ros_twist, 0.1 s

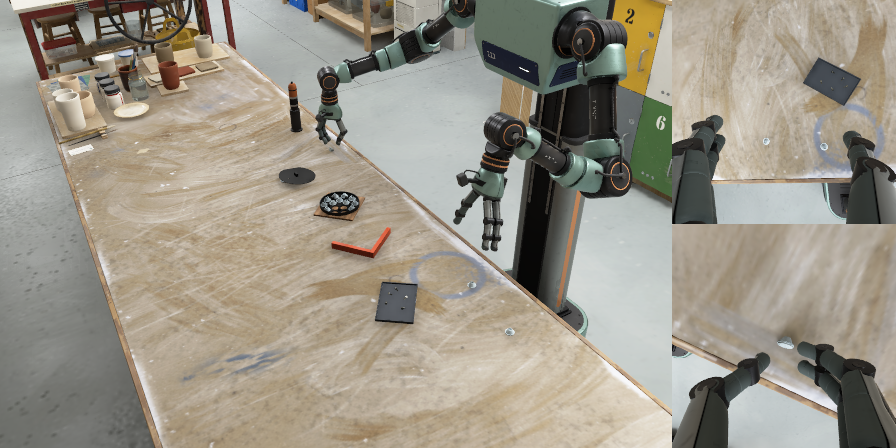R 391 -600 44, 0 0 -100, 54 -84 0, 30, tips 0 -24 146, 12 23 147, -12 23 147. L 503 358 257, 36 10 -93, -14 -98 -16, 126, tips 0 75 145, 12 -74 147, -12 -74 147. Base. Camera 1275 1287 1108, -35 -75 -57, -89 46 -6

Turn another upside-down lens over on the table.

right_twist: {linear: {x: 0.031, y: 0.005, z: -0.010}, angular: {x: 0.00, y: 0.00, z: -0.26}}
right_gripper: {position: 0.030}
right_thumb: {thumb_x: 0.000, thumb_y: 0.000, thumb_z: 0.000}
right_index: {index_x: 0.000, index_y: 0.000, index_z: 0.000}
right_middle: {middle_x: 0.000, middle_y: 0.000, middle_z: 0.000}
left_twist: {linear: {x: 0.000, y: 0.000, z: 0.000}, angular: {x: 0.00, y: 0.00, z: 0.00}}
left_gripper: {position: 0.126}
left_thumb: {thumb_x: 0.000, thumb_y: 0.000, thumb_z: 0.000}
left_index: {index_x: 0.000, index_y: 0.000, index_z: 0.000}
left_middle: {middle_x: 0.000, middle_y: 0.000, middle_z: 0.000}
cmd_vel: {linear: {x: 0.000, y: 0.000}, angular: {z: 0.00}}
